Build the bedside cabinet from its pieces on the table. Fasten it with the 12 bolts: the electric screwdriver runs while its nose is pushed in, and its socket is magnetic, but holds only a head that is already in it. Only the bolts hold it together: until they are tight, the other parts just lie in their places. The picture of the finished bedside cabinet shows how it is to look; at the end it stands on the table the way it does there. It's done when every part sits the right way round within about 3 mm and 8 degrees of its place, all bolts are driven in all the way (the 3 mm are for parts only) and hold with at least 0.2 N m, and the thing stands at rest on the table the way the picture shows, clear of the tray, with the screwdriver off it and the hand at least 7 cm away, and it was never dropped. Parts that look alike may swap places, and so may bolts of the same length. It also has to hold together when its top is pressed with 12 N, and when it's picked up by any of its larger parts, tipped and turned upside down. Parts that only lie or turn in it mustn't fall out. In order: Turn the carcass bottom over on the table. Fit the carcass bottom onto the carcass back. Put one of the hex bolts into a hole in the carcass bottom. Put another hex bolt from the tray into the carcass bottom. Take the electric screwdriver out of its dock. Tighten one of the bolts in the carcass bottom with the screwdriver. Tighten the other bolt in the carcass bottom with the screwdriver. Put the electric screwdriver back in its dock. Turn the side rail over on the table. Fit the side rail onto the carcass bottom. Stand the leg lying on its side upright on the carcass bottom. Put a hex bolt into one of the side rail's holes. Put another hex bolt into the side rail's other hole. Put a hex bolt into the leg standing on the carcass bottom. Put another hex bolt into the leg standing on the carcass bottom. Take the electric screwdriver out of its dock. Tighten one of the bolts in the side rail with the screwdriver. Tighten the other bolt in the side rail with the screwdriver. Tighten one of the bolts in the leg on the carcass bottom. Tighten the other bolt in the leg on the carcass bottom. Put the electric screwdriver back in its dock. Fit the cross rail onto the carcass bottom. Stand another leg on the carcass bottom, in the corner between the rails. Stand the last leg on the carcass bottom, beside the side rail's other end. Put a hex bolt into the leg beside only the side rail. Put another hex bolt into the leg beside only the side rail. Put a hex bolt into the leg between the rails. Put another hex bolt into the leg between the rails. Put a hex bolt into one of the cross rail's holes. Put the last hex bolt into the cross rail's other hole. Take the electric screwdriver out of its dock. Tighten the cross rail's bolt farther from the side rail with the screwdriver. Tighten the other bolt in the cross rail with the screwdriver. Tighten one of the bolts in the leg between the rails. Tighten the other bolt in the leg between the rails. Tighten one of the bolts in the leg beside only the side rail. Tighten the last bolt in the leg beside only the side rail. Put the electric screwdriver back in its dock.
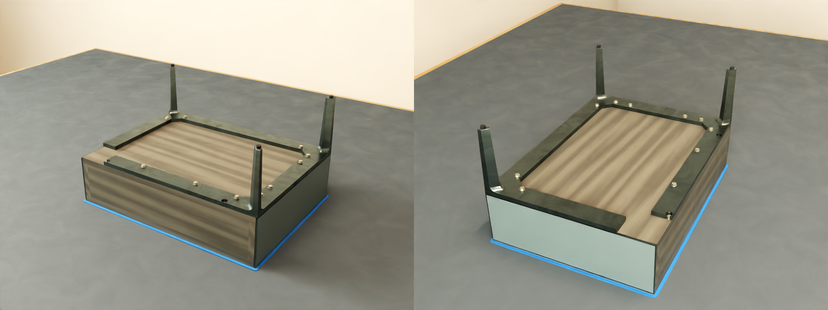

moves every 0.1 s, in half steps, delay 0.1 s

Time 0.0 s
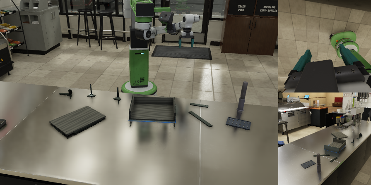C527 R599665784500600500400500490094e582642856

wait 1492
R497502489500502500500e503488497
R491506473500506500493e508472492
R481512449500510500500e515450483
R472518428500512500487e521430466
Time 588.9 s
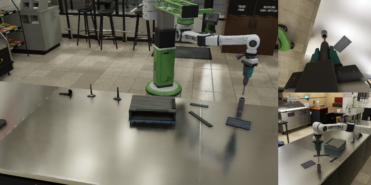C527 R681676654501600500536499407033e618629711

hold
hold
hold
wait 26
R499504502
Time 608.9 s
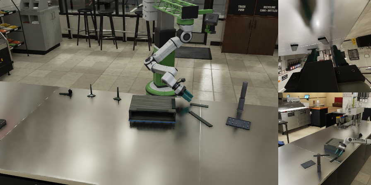C527 R596731676576557468538500592053e525698777

hold
hold
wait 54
R500502500499500502503
R502514501
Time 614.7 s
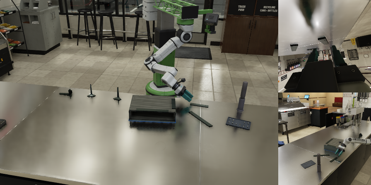C527 R596731676576557469538500593048e525697776

R506528502
R508532500
R507528498502500501503
R502520499502502501496
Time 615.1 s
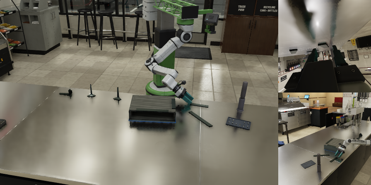C527 R598737676576557469538501593051e527700776

R500514500
R500508500
R500504500500500500506
hold
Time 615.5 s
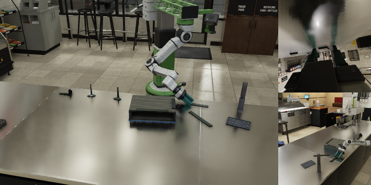C527 R598739676576557468538500592048e528701776

R500504500500500500490
R502504501500500500460
R502504501499500502460
R502504501499500502460
R501504498500500500460
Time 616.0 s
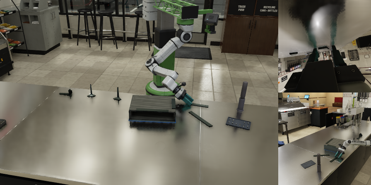C527 R598739676576557469538500592042e528701777

R499504496500500500462
hold
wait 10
R502502501
R504490501501500504500
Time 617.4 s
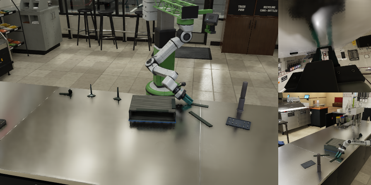C527 R598739676576557469538500592025e528701776

R503476503504498509500e483474485
R506470500503490513500
R511470497500482516500
R518468496498472522500
